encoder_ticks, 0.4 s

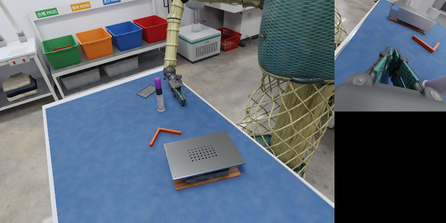R joints 98 28 25 97 34 -46 26, 612 -60 51, -26 86 -43, 96 28 0, 6. Torso joints 753. Base. Camera 724 1043 831, -1 -79 -61, -99 8 -9
3164,2364,2330,3155,2433,1529,2347,6,753,0,0,2048

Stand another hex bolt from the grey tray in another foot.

3159,2363,2331,3152,2433,1530,2345,0,753,0,0,2048
